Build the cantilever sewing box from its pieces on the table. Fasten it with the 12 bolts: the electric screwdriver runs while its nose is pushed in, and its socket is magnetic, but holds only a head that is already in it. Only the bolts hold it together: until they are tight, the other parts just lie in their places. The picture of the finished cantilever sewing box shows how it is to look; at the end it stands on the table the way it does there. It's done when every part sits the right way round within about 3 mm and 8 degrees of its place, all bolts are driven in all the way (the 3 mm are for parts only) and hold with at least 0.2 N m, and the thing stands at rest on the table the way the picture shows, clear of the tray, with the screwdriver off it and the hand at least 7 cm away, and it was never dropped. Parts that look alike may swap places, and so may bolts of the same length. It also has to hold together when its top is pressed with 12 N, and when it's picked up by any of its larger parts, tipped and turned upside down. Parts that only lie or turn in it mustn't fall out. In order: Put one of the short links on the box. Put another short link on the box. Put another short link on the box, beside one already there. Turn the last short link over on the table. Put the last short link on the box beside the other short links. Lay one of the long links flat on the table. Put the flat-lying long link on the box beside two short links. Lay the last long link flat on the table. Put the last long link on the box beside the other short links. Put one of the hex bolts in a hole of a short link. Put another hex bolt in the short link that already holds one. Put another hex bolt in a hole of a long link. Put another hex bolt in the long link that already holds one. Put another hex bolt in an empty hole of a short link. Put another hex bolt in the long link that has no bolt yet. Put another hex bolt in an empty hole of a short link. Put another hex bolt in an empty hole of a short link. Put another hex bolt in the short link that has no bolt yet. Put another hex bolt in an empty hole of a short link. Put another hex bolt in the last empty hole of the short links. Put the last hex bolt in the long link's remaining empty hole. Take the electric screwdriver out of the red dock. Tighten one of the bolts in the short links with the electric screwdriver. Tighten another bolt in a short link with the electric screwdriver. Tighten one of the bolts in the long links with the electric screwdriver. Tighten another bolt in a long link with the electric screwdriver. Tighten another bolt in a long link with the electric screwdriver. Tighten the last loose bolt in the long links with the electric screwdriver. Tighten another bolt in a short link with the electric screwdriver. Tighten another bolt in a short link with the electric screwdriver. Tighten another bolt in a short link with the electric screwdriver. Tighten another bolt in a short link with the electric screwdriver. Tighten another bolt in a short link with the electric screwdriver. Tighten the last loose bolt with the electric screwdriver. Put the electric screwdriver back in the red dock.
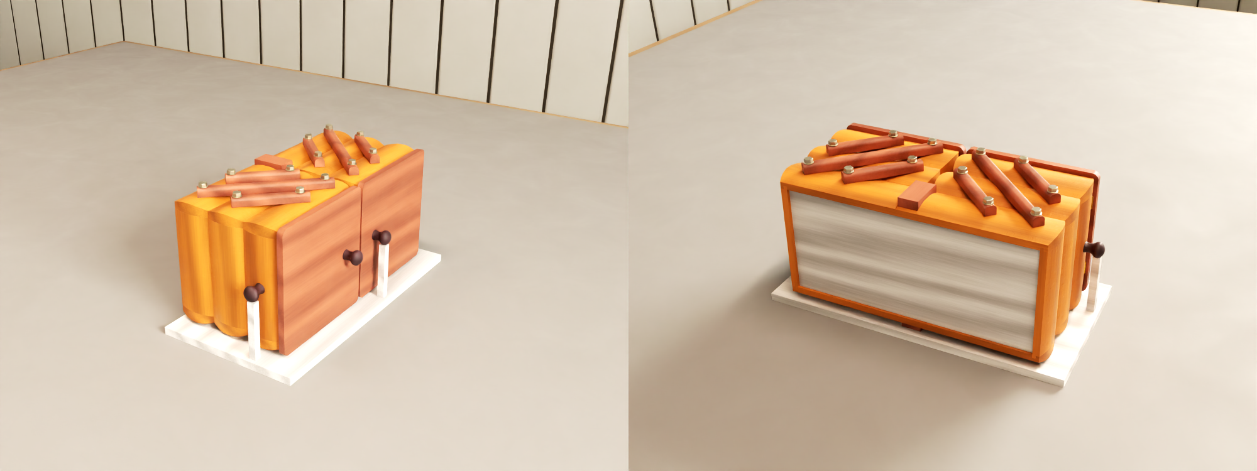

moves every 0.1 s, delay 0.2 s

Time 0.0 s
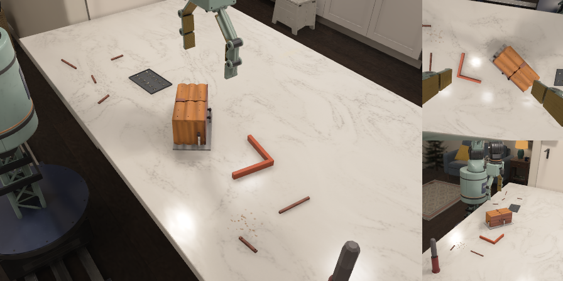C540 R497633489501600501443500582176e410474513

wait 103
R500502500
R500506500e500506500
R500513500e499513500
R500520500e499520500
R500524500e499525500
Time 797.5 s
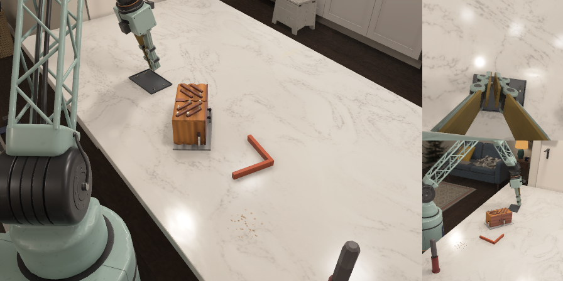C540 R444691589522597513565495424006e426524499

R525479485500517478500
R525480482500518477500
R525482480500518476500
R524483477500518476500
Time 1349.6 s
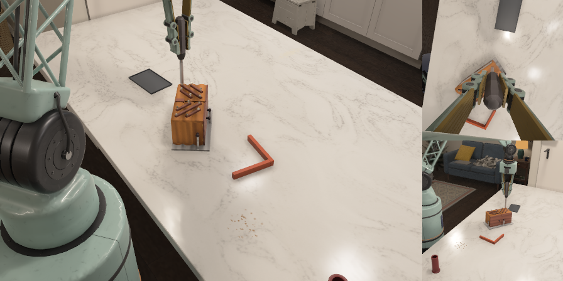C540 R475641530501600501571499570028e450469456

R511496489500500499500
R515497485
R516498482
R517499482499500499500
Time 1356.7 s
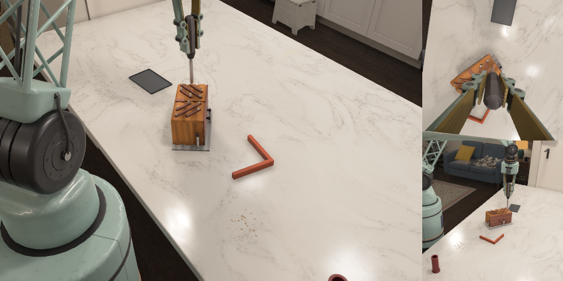C540 R482640529503600501571497570028e453469455

R500501500500474500500
R499501500500464500500
R499500499500461500500
R500500499500460500500
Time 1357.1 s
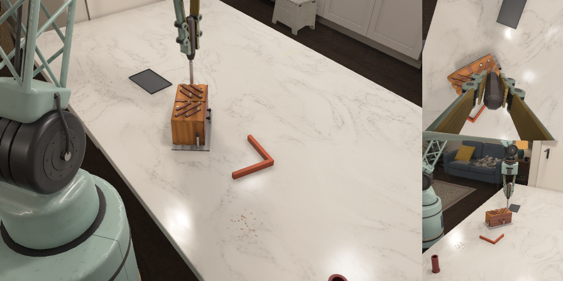C540 R482641530503600501549497587028e453469455

R500500500500460500500
R500500500500460500500
R500500499500461500500
R500500499500462500500
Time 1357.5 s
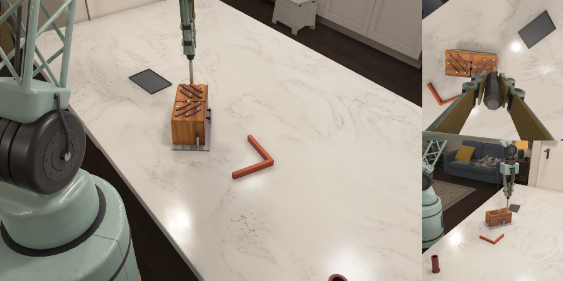C540 R482641530502600503499497600028e453469455

R500500500500466500500
R500500500499472500500
R500500500499482500500
R500500500500492500500
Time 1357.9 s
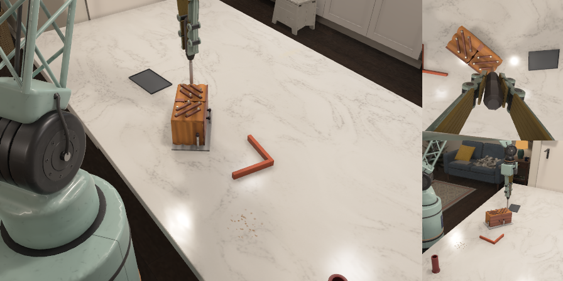C540 R483641529501600504442497581028e453469455

hold
hold
hold
hold
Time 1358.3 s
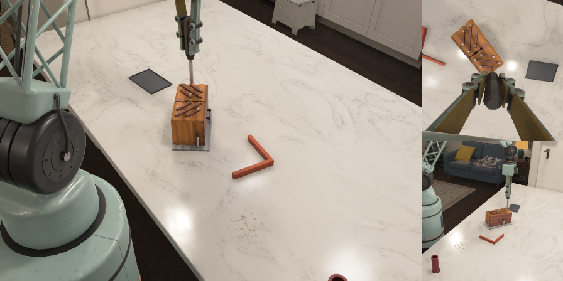C540 R483641530501600504433498574028e454469454

hold
hold
hold
hold
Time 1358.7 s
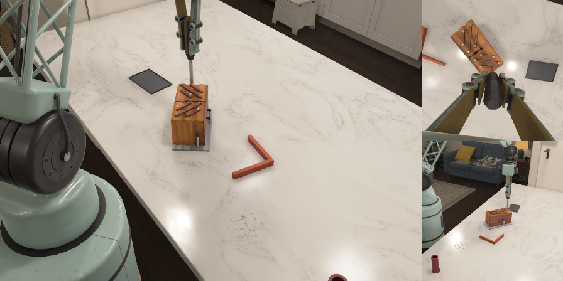C540 R483641530501600504433498574028e454469454

hold
hold
hold
hold
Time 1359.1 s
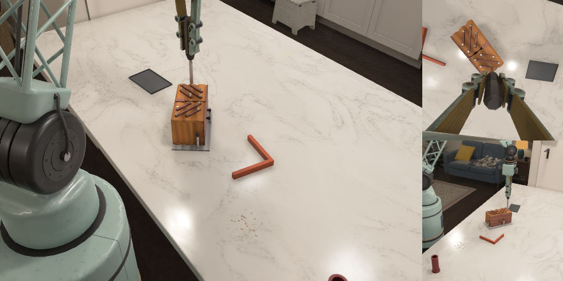C540 R483641530501600504433498574028e454469454

hold
hold
hold
hold
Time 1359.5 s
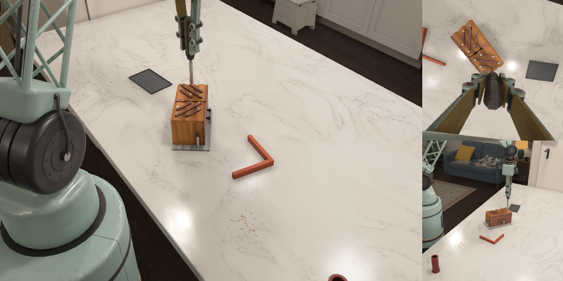C540 R483641530501600504433498574028e454469454

hold
hold
hold
hold
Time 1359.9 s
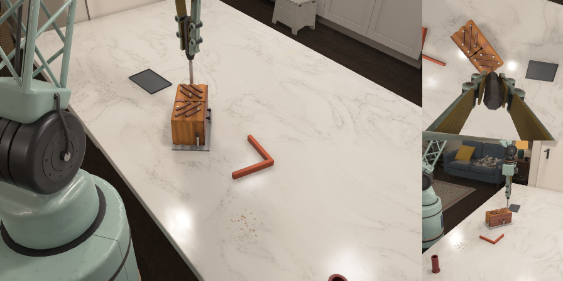C540 R483641530501600504433498574028e454469454

hold
hold
hold
hold
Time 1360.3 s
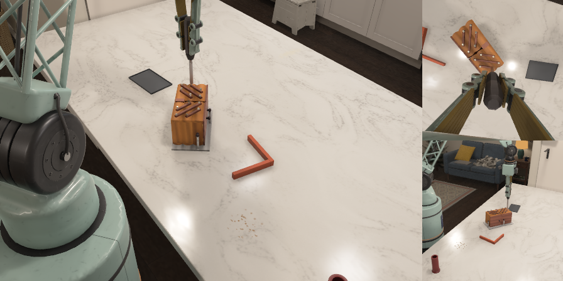C540 R483641530501600504433498574028e454469454

hold
hold
hold
hold
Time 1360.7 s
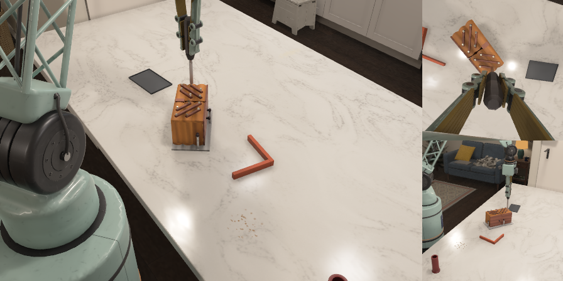C540 R483641530501600504433498574028e454469454

hold
hold
hold
hold
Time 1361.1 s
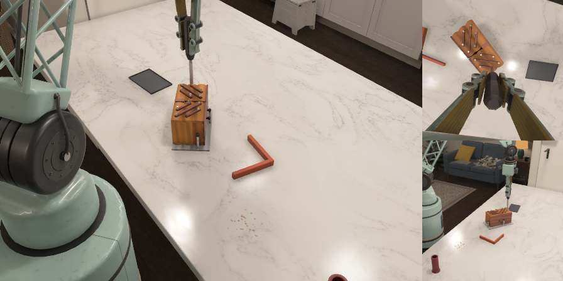C540 R483641530501600504433498574028e454469455

hold
hold
hold
hold
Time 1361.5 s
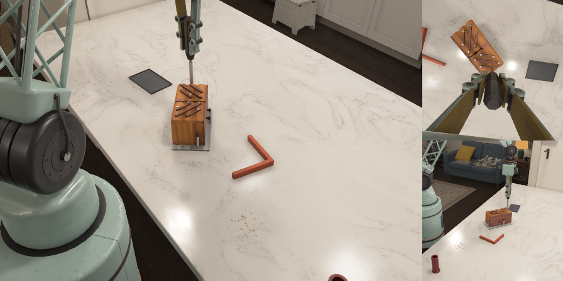C540 R483641530501600504433498574028e454469454

hold
hold
hold
hold
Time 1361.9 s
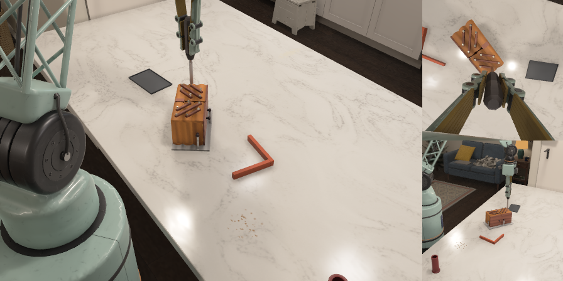C540 R483641530501600504433498574028e454469455

hold
hold
hold
hold
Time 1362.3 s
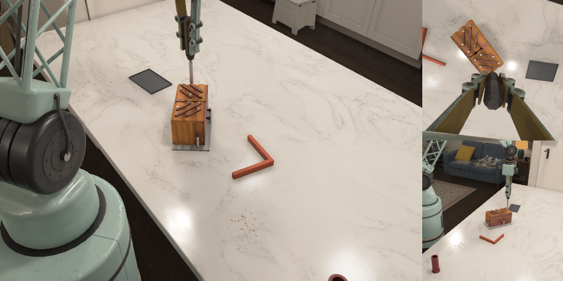C540 R483641530501600504433498574028e454469455

hold
hold
hold
hold
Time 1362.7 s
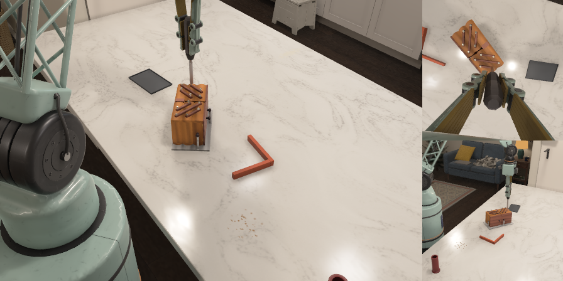C540 R483641530501600504433498574028e454469454

hold
hold
hold
hold
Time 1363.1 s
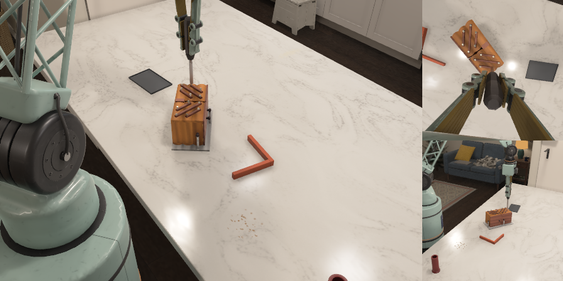C540 R483641530501600504433498574028e454469455

hold
hold
hold
hold
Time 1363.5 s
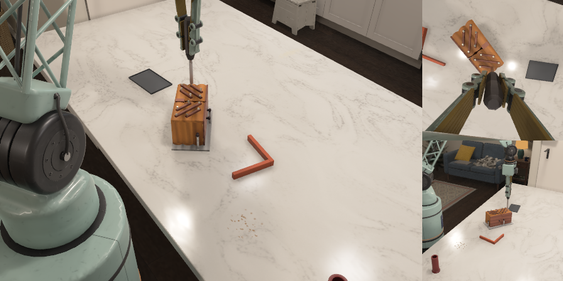C540 R483641530501600504433498574028e454469455

hold
hold
hold
hold
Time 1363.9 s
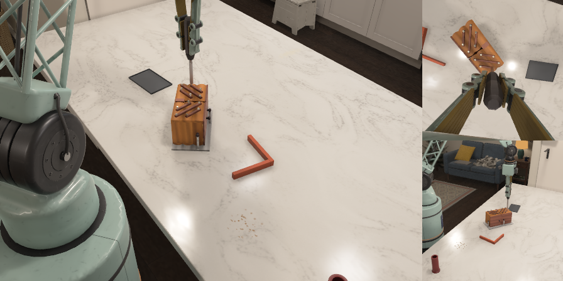C540 R483641530501600504433498574028e454469455

hold
hold
hold
hold
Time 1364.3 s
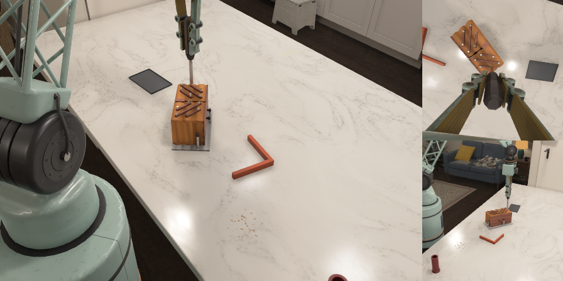C540 R483641530501600504433498574028e454469454

hold
hold
hold
hold
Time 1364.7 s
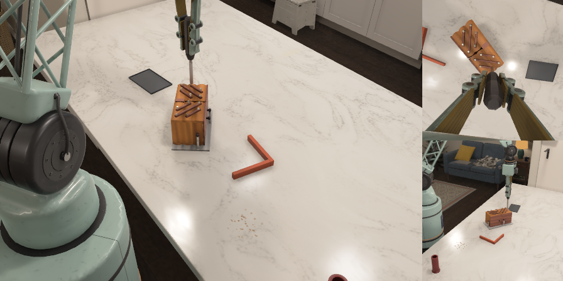C540 R483641530501600504433498574028e454469455

hold
hold
hold
hold
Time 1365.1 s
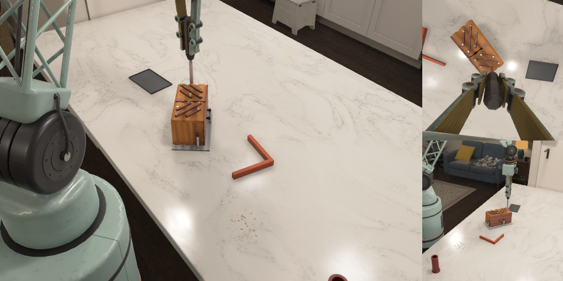C540 R483641530501600504433498574028e454469454

hold
hold
hold
hold
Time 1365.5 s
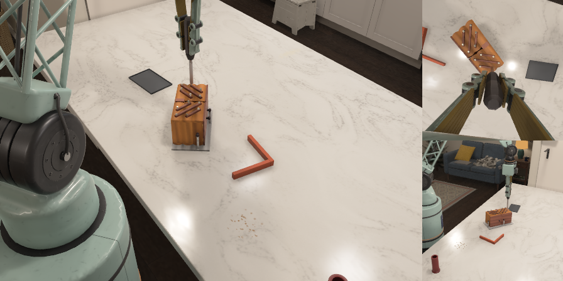C540 R483641530501600504433498574028e454469455

hold
hold
R500501500
hold
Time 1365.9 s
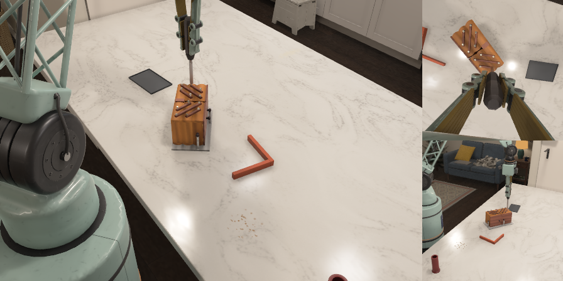C540 R483641530501600504433498574028e454469454

R500502500
hold
R500503499
R500504499
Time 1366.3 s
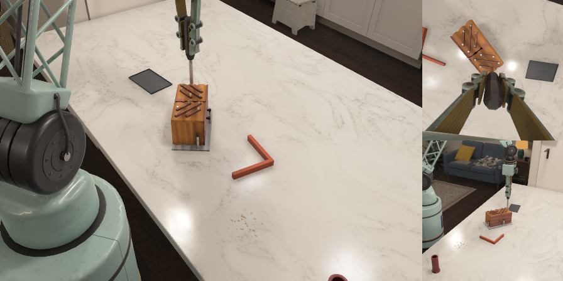C540 R483641530501600504433498574028e454469455

R500505500
hold
R500504500
R500504499
